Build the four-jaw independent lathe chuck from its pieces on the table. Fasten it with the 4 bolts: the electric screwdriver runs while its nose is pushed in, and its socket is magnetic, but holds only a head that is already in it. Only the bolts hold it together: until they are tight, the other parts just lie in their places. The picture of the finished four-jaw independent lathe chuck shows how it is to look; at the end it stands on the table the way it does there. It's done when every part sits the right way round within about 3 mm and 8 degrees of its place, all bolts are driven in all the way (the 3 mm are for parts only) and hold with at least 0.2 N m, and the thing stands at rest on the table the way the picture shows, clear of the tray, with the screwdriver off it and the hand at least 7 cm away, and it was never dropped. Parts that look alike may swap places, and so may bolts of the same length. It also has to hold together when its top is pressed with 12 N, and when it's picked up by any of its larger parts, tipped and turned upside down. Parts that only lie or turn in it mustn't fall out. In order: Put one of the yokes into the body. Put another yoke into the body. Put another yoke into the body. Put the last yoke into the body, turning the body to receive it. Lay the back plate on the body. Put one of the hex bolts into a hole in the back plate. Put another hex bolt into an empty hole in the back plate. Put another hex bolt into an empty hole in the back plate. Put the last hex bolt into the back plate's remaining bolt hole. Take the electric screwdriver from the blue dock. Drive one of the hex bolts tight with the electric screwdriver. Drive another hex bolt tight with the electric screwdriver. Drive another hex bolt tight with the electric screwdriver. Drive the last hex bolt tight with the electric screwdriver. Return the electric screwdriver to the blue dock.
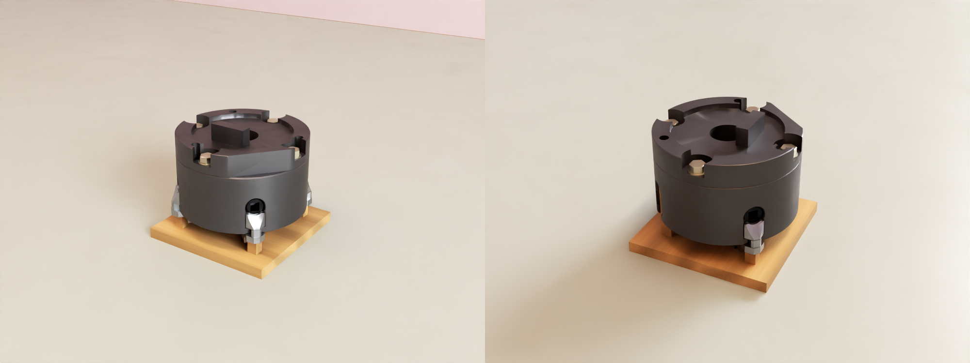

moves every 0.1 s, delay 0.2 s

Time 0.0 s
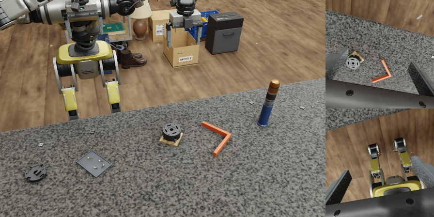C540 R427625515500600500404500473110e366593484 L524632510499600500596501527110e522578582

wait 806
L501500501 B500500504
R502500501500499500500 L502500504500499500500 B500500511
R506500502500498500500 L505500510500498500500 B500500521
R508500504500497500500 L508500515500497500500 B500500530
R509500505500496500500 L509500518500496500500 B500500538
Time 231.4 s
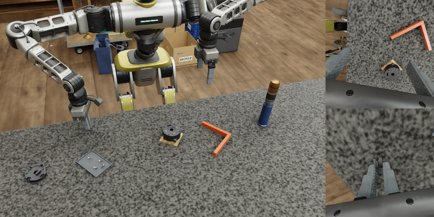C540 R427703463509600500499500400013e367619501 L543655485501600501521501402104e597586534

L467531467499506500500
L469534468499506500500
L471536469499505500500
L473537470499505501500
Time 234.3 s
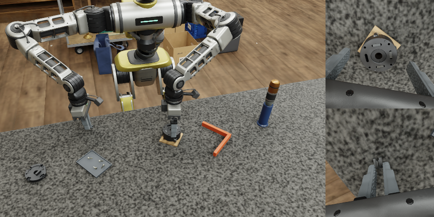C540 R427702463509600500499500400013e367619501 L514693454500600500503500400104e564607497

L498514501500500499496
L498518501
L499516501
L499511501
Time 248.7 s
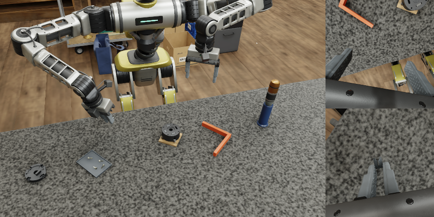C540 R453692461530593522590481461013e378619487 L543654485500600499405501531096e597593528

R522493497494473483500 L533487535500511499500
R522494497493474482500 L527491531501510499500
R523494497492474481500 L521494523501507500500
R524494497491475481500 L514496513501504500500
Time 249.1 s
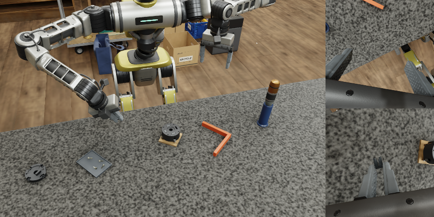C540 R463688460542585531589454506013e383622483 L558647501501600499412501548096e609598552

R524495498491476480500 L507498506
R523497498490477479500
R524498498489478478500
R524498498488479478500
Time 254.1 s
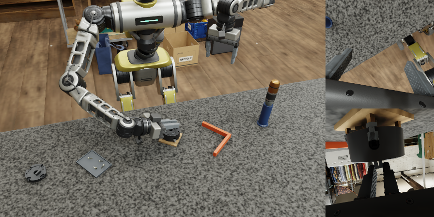C540 R519692458588527539457509590013e415660479 L562646504501600499414501551096e611600557

hold
R499503502
R500503503
R501503504502500500500
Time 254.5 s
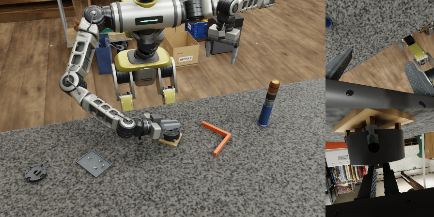C540 R519692458588527539457510590013e415661480 L562646504501600499414501551096e611600557

R501503503504500498500
R501503501507499495500
R500503500510499493500
R500504499510500493500
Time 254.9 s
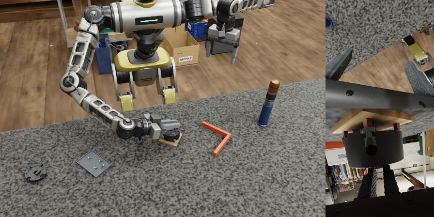C540 R519692458589523540458508590013e415662480 L562646504501600499414501551096e611600557

R499504499507502495500
R499505500503504498500
R499506500501504500500
R499506502501503501500
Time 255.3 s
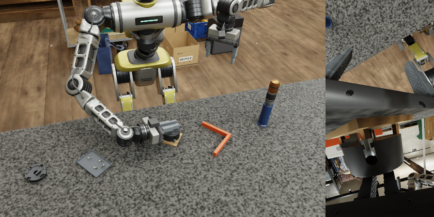C540 R519692458591509541459501591013e419666483 L562646505501600499414501551096e611600557

R500506502501502501500
R500507502501499500500
R500507502500497500500
R501508502499497503500
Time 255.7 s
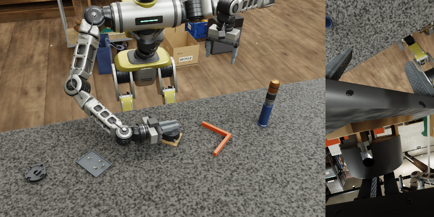C540 R519692458593507537463501593013e417667484 L562646505501600499414501551096e611600557

R501509502499497504500
hold
hold
hold
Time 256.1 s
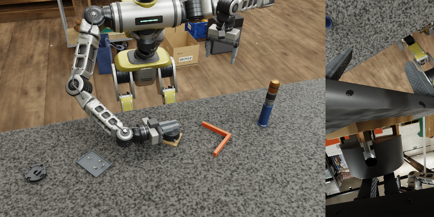C540 R519692458591507541459502591013e419667484 L562646505501600499414501551096e611600557

hold
hold
R500507501
R500504501
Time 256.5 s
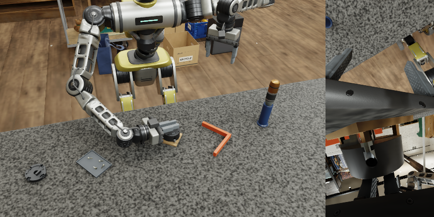C540 R519692458591507541459502591013e420667483 L562646505501600499414501551096e611600557

R500502501
R500500501
R500498501499500503500
R500497501496500504500
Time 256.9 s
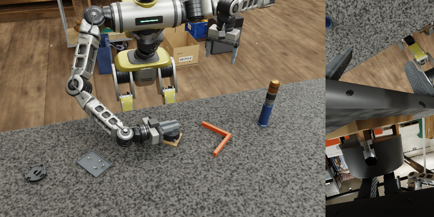C540 R519692458591509541459501591013e419667483 L562646504501600499414501551096e611600557

R500498500493499506500
R501498500491499508500
R494497497493500507500
R482497493497500503500
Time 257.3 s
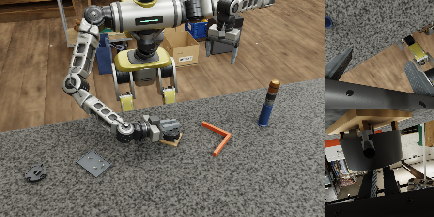C540 R519691458590518541458505591013e417664482 L562646504501600499414501551096e611600557

R476497490501500499500e487494499
R480497490502500497500
R488498493502500498500
R495499497
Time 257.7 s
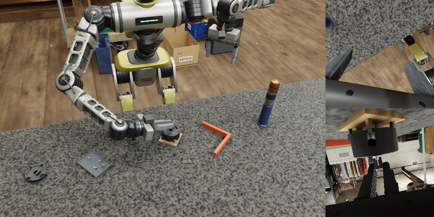C540 R511690455589522540458507591013e411660481 L562646504501600499414501551096e611600557

hold
hold
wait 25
R502500501
R507501504
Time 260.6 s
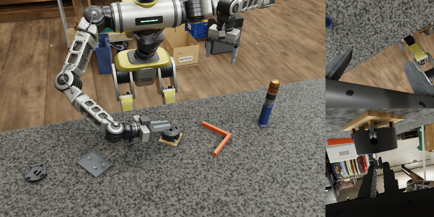C540 R510690454589521540458506591013e411660481 L562646504501600499414501551096e611600557

R513502507
R518502508499500499500
R518502509
R513504507499500499500
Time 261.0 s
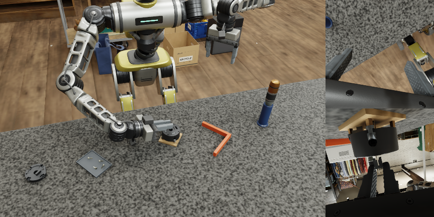C540 R513690456589521540458506591013e412661481 L562646504501600499414501551096e611600557

R508505505
R504505502
R501504500
R500503500
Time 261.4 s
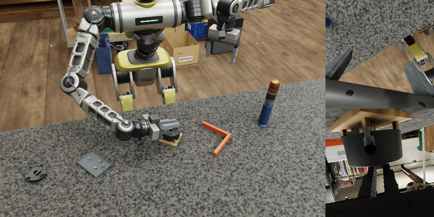C540 R519692459590520540458508590013e415663481 L562646504501600499414501551096e611600557

R499503500
R499503501
R499503502500500500500
R500503503501500500500
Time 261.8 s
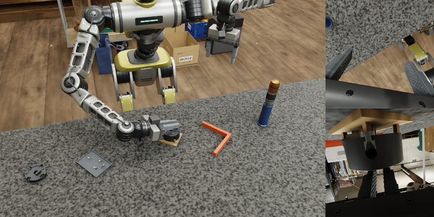C540 R519692458590519540458508590013e416663481 L562646504501600499414501551096e611600557

R501503502503500499500
R501503502506500496500
R500503500509499493500
R499502499510499493500
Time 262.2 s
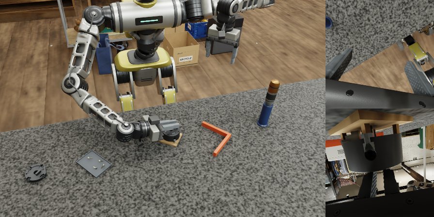C540 R519693458590516540459507591013e416664482 L562646504501600499414501551096e611600557

R499501499508501494500
R499501499504503495500
R499501500502504497500
R499501501501503499500
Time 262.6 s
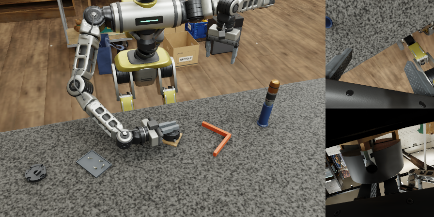C540 R518693458592502539461500592013e420669485 L562646504501600499414501551096e611600557

R500501502500502500500
R500502502500499499500
R500502502501497499500
R500503502501497501500
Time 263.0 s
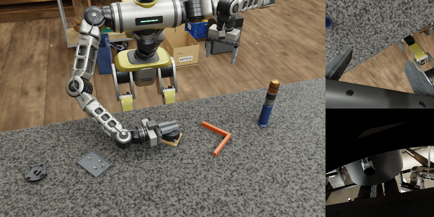C540 R518693458593499537463500593013e419670486 L562646504501600499414501551096e611600557

R500503501500497502500
hold
hold
hold
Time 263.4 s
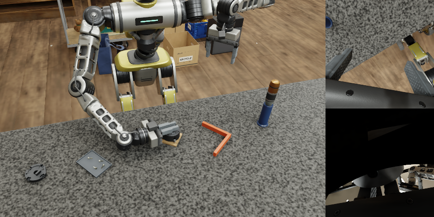C540 R518694458592500540460499592013e421669485 L562646504501600499414501551096e611600557

hold
hold
R500500501500500500515
R500500501500500500511
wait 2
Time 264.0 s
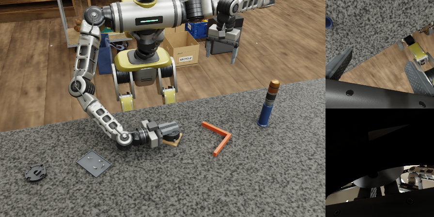C540 R518694458592500540460499592024e421669485 L562646504501600499414501551096e611600557

R499497499500500500507
R499492499
R495489497
R488490494
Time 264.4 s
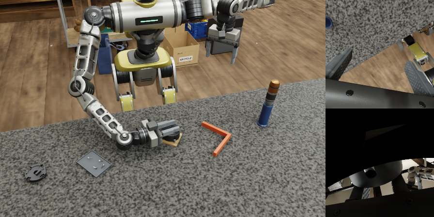C540 R518693458592500540460499592031e421669485 L562646504501600499414501551096e611600557

R484493491
R485495493
R490497496
hold
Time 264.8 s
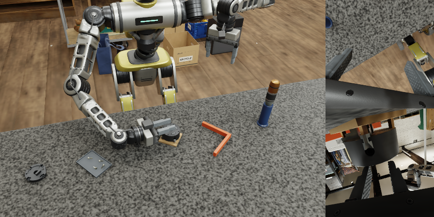C540 R512690455592501540460499592031e416667484 L562646504501600499414501551096e611600557

hold
hold
R500500500
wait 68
R500499500499500500503
R497492499498500501500
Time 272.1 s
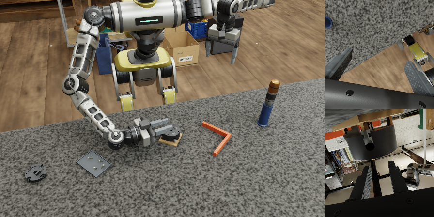C540 R511689455592500540460499592031e415667484 L562646504501600499414501551096e611600557

R491486497497500503511
R477487491492499506500
R463492485486498510512
R454496482483498512500e468471494
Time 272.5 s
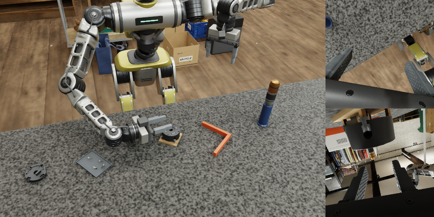C540 R509685454592505540460502592045e412665484 L562646504501600499414501551096e611600557

R451497481483498513513
R450496481483498514500
R450496481484498515513
R450497481485498515500
